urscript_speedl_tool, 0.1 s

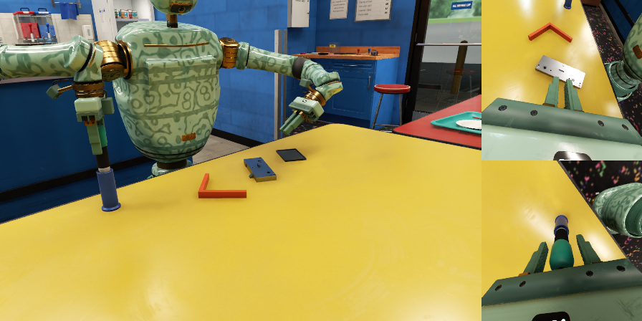R -353 240 783, 0 100 0, -19 0 98, 56. L 137 285 1043, -71 62 -34, -44 0 90, 12. Base. Camera 411, -1 35 94, 100 3 0

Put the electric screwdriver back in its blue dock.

speedl(in_tool([0.002, 0.003, -0.126, 0.00, 0.00, 0.00]), a=5) # right
rq_move(125) # right
speedl(in_tool([0.000, 0.000, 0.000, 0.00, 0.00, 0.00]), a=5) # left
rq_move(226) # left
set_base([0.000, 0.000, 0.00])
